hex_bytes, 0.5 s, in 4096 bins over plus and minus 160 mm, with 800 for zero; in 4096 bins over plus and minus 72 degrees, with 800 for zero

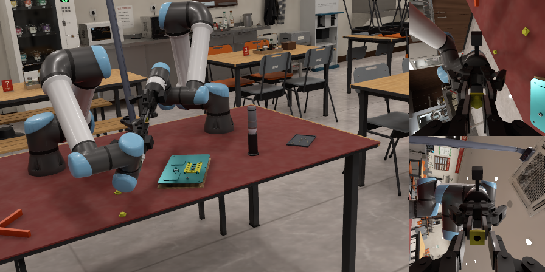R -245 442 1594, 15 -42 90, -15 -91 -39, 30. L -238 419 1642, -14 42 -90, 15 90 40, 14. Camera 1427, -2 30 95, 100 6 0

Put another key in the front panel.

80080280A800800800D9F8008017FF800800800E41
